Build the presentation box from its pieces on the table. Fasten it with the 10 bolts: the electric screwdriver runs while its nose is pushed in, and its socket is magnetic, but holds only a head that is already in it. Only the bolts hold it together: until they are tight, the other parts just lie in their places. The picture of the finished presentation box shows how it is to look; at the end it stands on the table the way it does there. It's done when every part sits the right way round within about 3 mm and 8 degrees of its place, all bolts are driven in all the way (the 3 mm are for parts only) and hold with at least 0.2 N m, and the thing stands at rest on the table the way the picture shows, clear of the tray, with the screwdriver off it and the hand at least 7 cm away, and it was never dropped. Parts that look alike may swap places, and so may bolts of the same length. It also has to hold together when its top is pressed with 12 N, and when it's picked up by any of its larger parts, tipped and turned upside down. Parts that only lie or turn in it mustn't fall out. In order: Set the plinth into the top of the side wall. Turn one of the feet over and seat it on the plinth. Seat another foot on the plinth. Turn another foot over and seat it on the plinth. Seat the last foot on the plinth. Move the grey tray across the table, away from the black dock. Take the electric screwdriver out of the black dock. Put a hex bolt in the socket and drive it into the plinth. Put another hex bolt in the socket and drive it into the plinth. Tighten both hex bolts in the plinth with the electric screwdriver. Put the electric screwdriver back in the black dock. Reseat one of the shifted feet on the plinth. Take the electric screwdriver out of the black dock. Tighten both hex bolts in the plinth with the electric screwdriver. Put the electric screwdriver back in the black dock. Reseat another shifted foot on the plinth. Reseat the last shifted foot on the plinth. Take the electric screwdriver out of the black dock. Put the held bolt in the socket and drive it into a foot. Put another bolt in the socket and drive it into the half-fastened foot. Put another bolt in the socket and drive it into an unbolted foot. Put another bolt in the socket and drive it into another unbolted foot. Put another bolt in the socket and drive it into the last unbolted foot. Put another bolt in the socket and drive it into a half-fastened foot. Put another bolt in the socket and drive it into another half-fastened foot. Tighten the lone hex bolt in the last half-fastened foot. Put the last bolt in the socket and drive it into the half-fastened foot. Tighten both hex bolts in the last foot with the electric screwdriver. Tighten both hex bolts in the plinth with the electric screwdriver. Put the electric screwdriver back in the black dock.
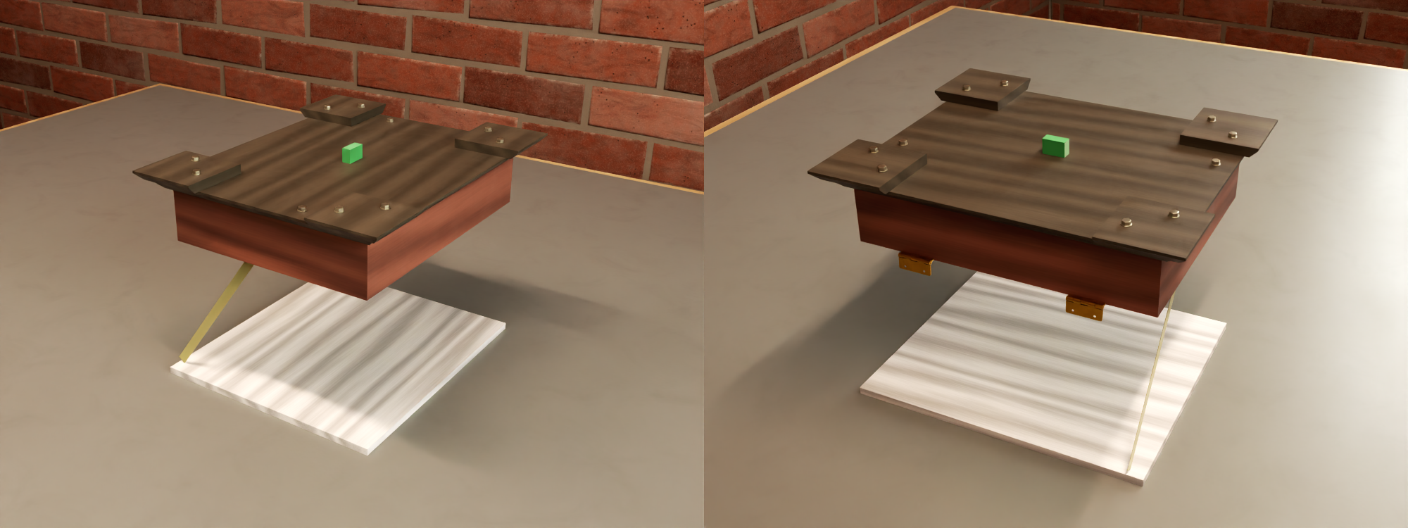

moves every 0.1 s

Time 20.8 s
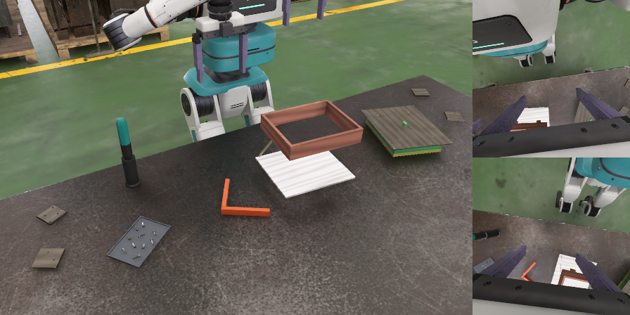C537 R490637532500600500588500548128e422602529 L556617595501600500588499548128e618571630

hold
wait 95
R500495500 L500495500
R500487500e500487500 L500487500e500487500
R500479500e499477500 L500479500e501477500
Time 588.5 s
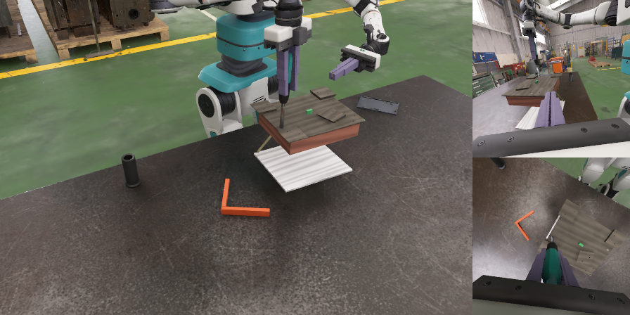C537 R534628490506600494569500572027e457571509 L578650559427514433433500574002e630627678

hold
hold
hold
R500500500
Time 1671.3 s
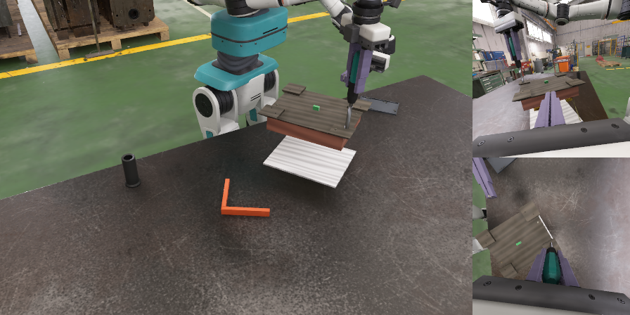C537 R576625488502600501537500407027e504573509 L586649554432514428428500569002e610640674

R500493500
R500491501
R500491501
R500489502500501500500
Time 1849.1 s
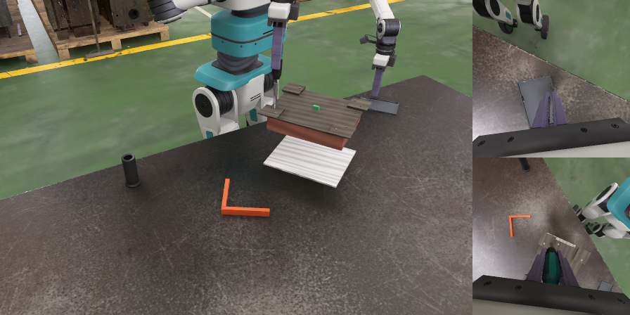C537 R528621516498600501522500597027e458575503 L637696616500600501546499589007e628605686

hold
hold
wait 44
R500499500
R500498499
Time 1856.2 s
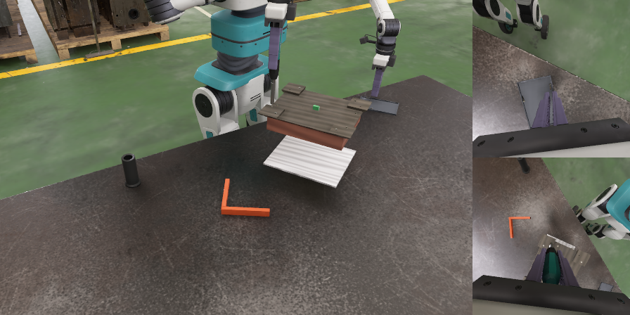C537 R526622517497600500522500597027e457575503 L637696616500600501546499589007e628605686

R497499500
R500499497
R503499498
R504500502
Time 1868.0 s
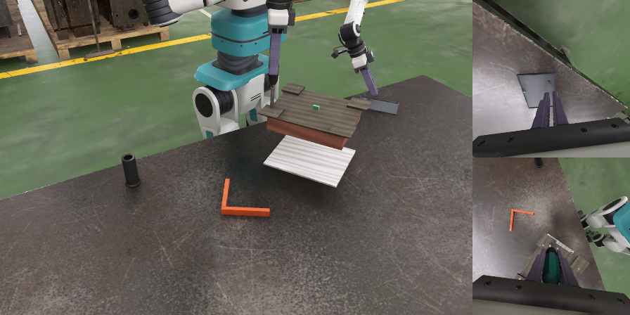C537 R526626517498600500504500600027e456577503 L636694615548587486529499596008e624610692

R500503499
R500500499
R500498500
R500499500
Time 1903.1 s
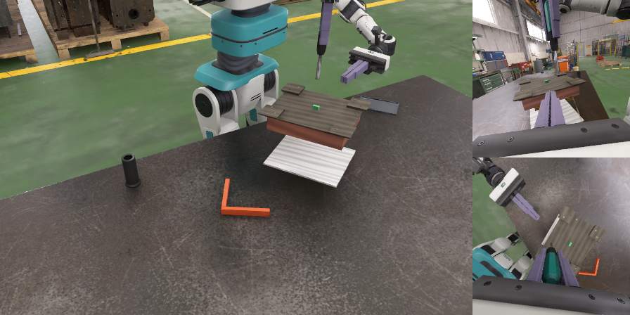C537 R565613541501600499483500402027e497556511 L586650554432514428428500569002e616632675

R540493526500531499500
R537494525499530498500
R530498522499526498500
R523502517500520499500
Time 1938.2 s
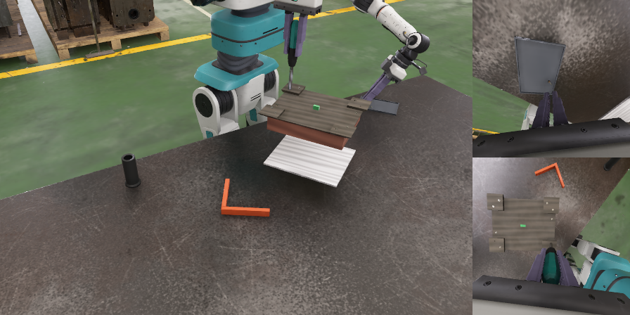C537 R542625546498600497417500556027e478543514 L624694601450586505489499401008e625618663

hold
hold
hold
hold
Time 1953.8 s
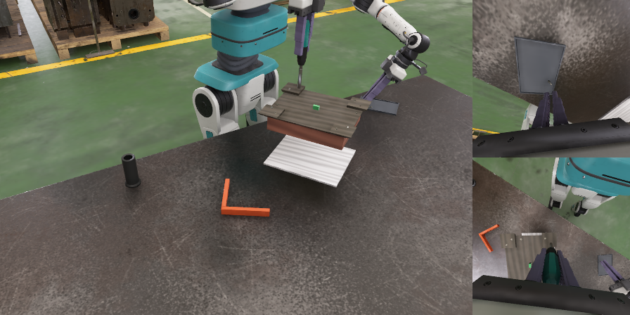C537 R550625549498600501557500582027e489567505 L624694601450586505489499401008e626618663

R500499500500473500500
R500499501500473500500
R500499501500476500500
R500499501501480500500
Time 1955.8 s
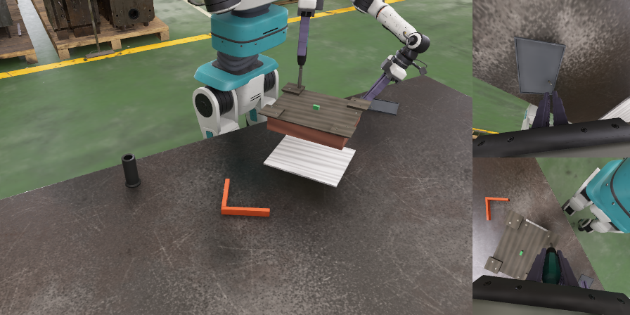C537 R550625549498600500516500599027e491570505 L624694601450586505489499401008e626618663

hold
hold
hold
hold
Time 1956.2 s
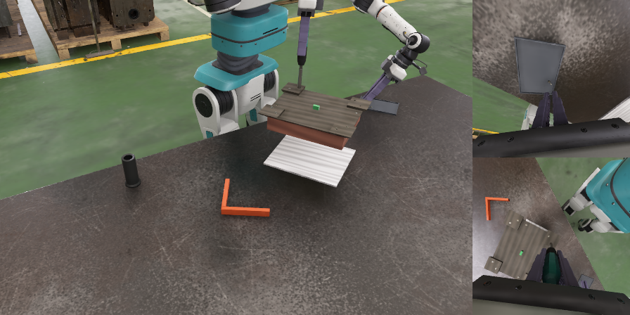C537 R550625549498600500516500599027e491570505 L624694601450586505489499401008e626618663

hold
hold
hold
hold
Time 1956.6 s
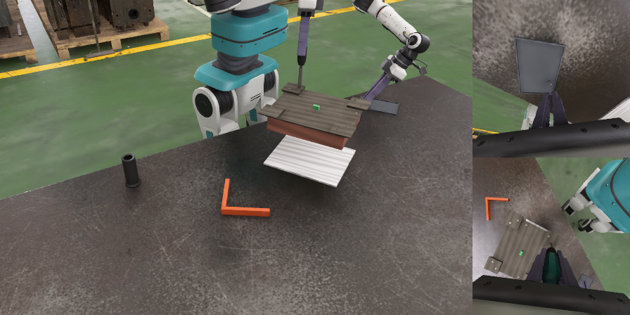C537 R550625549498600500516500599027e491570505 L624694601450586505489499401008e626618663

hold
hold
hold
hold
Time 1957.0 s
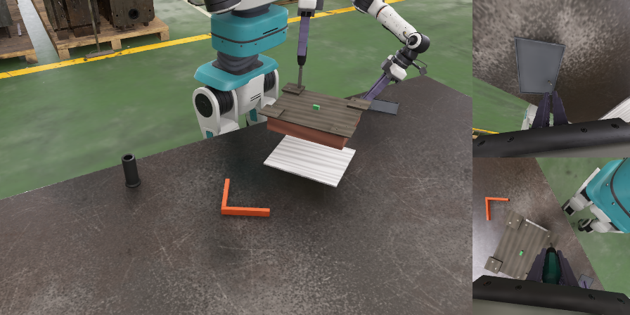C537 R550625549498600500516500599027e491570505 L624694601450586505489499401008e626618663

hold
hold
hold
hold
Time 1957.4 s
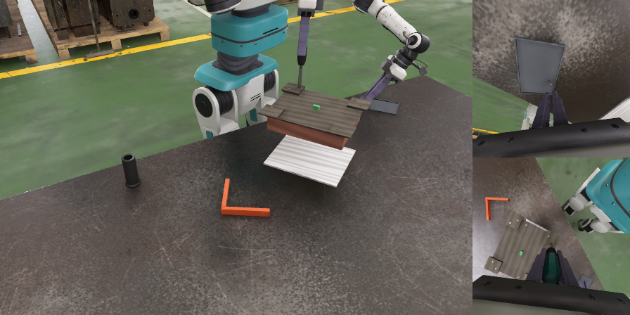C537 R550625549498600500516500599027e491570505 L624694601450586505489499401008e626618663

hold
hold
hold
hold
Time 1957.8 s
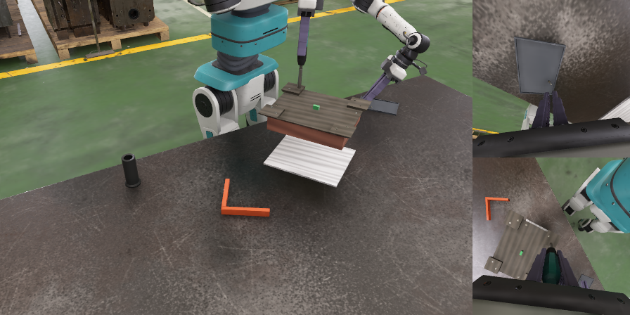C537 R550625549498600500516500599027e491570505 L624694601450586505489499401008e626618663

hold
hold
hold
hold
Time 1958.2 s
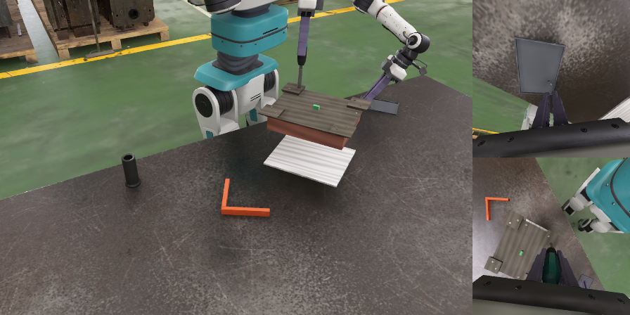C537 R550625549498600500516500599027e491570505 L624694601450586505489499401008e626618663

hold
hold
hold
hold
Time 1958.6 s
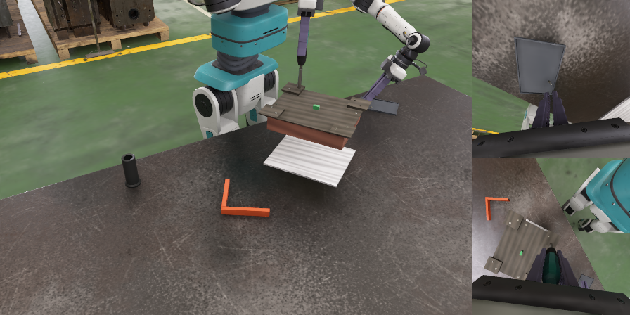C537 R550625549498600500516500599027e491570505 L624694601450586505489499401008e626618663

hold
hold
hold
hold
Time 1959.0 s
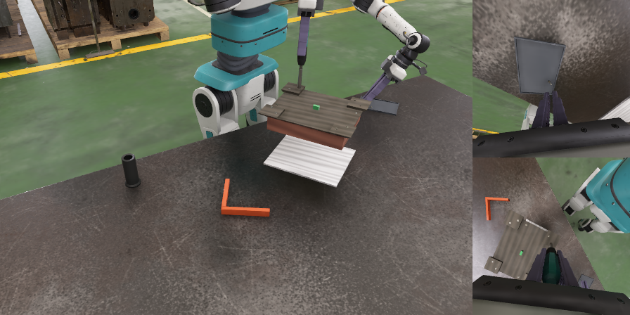C537 R550625549498600500516500599027e491570505 L624694601450586505489499401008e626618663

hold
hold
R500498501
R500496501
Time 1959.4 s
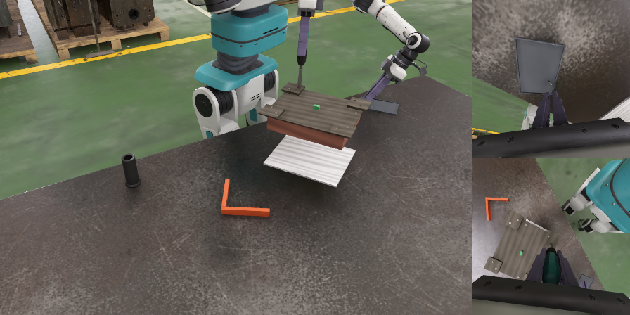C537 R550625549498600500516500599027e491570505 L624694601450586505489499401008e626618663

R500494501
R499493501501499500500
R498495499500496500500
R496497498500492500500e496497499
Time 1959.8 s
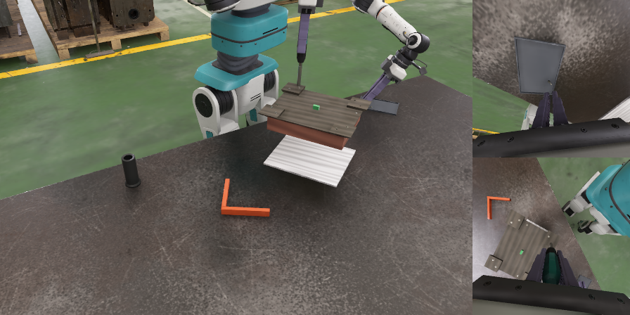C537 R549623549497600500511500599027e491569505 L624694601450586505489499401008e626618663

R493498498500487500500
R490498497500484500500
R489499496500483500500
R490499496500483500500
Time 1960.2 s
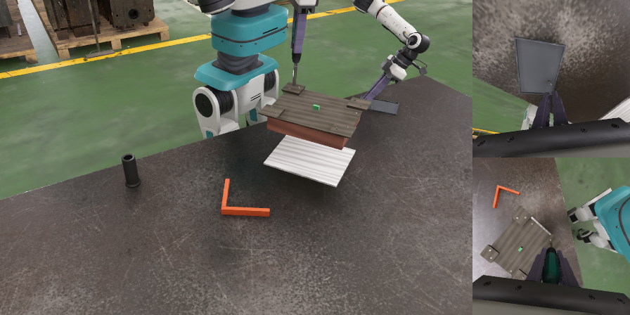C537 R545623548498600500487500599027e487570504 L624694601450586505489499401008e625618663

R491499497500484500500
R492498498500486500500
R495499499500491501500
R498499499499496501500
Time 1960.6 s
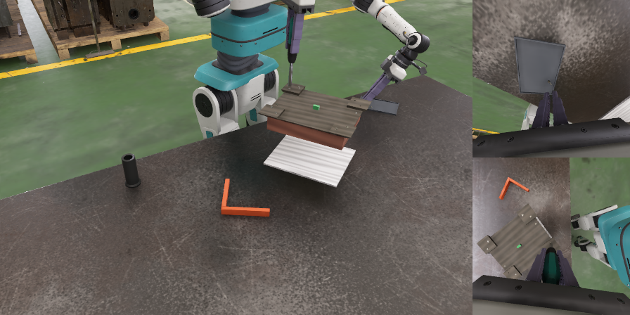C537 R542623547497600500470500595027e484571503 L624694601450586505489499401008e625618663

hold
hold
R500500500500500499500
hold
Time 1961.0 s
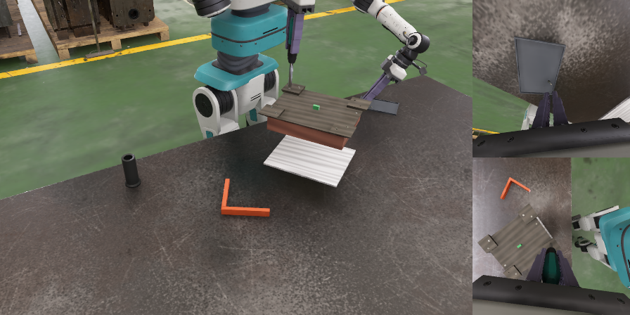C537 R542623547498600499469501595027e485571503 L624694601450586505489499401008e625618663

R500499500
hold
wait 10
R500501500
R500502500
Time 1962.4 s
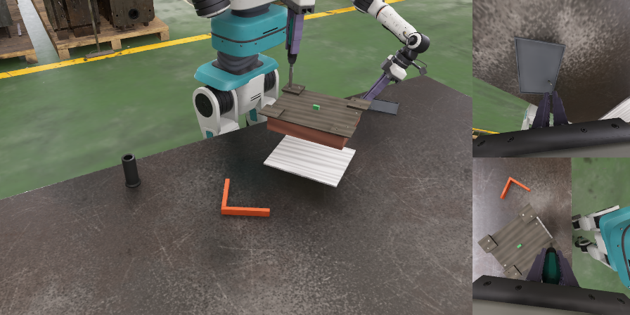C537 R542623547498600499469500595027e484571503 L624694601450586505489499401008e625618663

R500502500
R500501500
R500500501
R500500501
hold
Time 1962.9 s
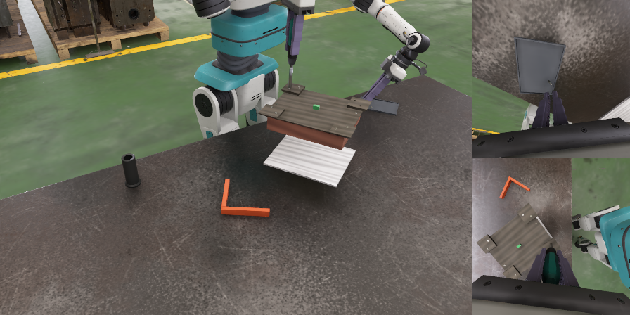C537 R542624547498600499469500595027e484572503 L624694601450586505489499401008e625618663

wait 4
R500500500
R501502500
R501502500500508500500e498497500
R500501501500519500500
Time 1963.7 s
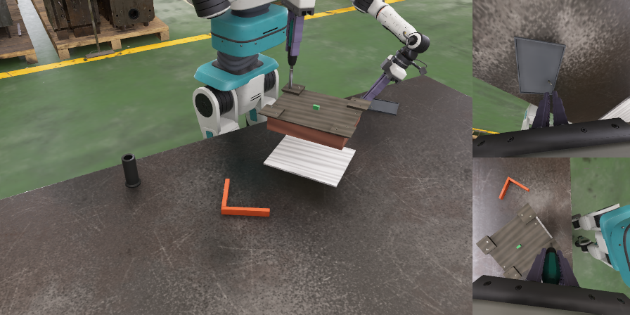C537 R542624547497600499474500597027e484571503 L624694601450586505489499401008e625618663

R500502501500524500500
R500502501501525500500
R500501501501525500500
R499501501501525500500
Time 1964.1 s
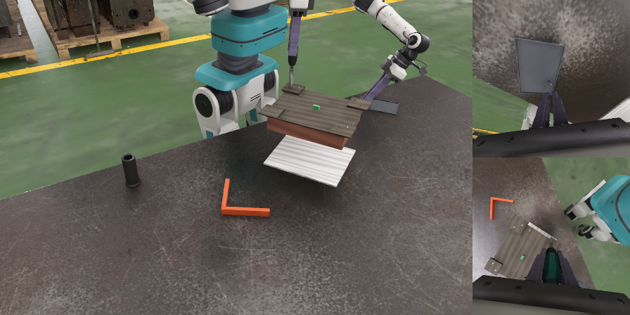C537 R542624547497600500511500599027e484570503 L624694601450586505489499401008e626618663

R499502500500525500500e496496500
R500502500500525500500
R501502500501525501500
R501502500501524500500
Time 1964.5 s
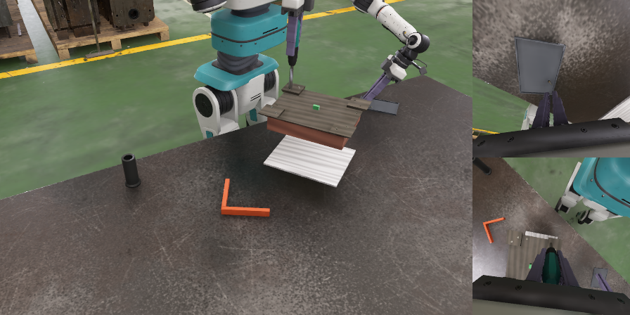C537 R543625547498600501548500588027e483569504 L624694601450586505489499401008e625618663

R501502501500524500500
R501502502500525500500e498495501
R501502501500521500500
R500502501501516500500
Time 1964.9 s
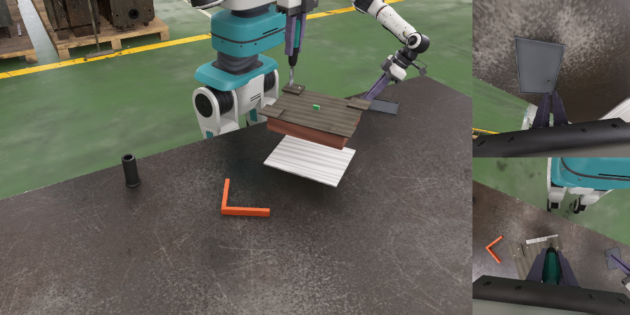C537 R543625547498600501576501566027e482567504 L624694601450586505489499401008e626618663

R500502501501509500500
hold
hold
R499503501501500500500
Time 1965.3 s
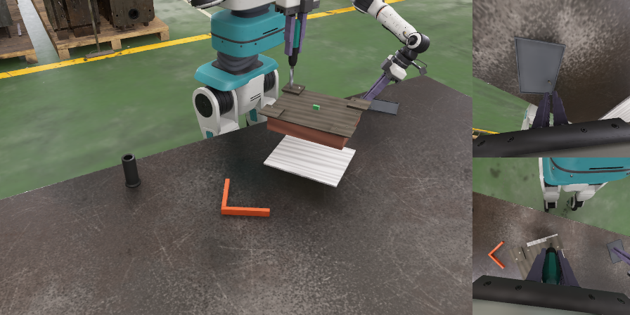C537 R543625547498600501581501559027e482567504 L624694601450586505489499401008e626618663

hold
R500502501
hold
R500501501
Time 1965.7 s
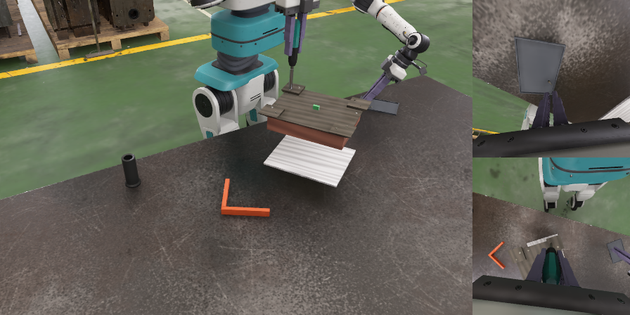C537 R543625547498600501581501558027e482567504 L624694601450586505489499401008e626618663

R500499501
R499498501
R499498500
hold
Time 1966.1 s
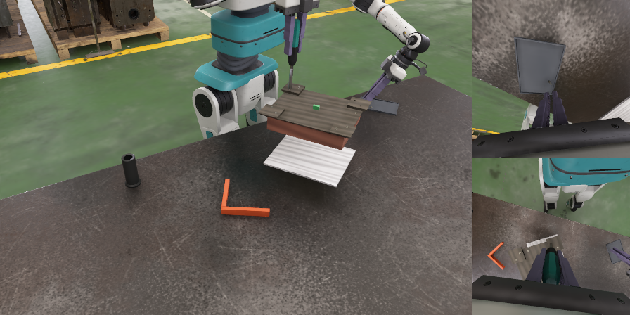C537 R543624547498600502581500559027e481567504 L624694601450586505489499401008e626618663

R500498500
hold
hold
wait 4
R500501500
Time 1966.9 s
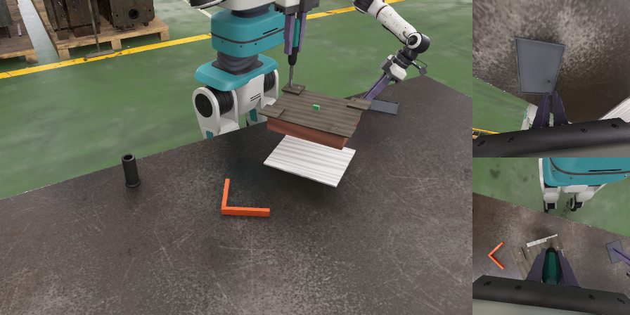C537 R543624547498600502581500559027e481567504 L624694601450586505489499401008e626618663

R500502500500493500500
R500502500500483500500
R500502501500477500500
R500502501500475500500
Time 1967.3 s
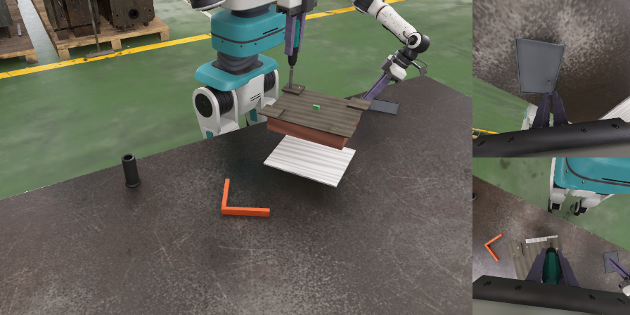C537 R543624547498600502566500575027e482568504 L624694601450586505489499401008e626618663

R500502500500475500500e501502499
R499502499500475500500
R499502499500475499500
R499502499500475500500
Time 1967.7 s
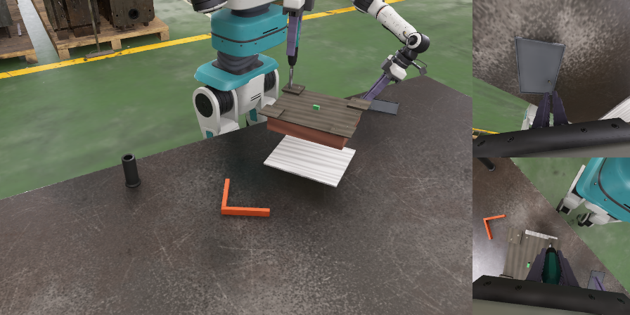C537 R542625547498600501533500594027e483569503 L624694601450586505489499401008e625618663

R500502499500475500500
R501501499500475500500
R501501500500475500500e503501500
R501502500500475500500
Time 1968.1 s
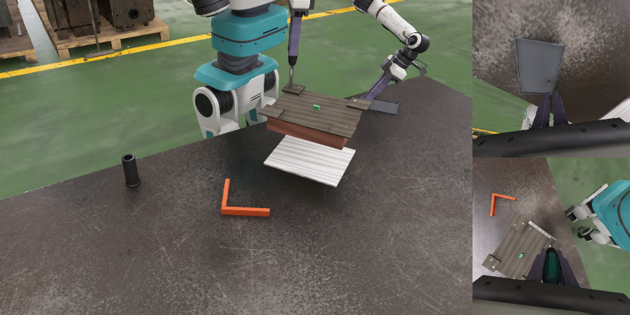C537 R542624547497600500496500600027e484571503 L624694601450586505489499401008e625618663

R500502500500478500500
R499501499500482500500
R499501499500489500500
R500502499500496500500
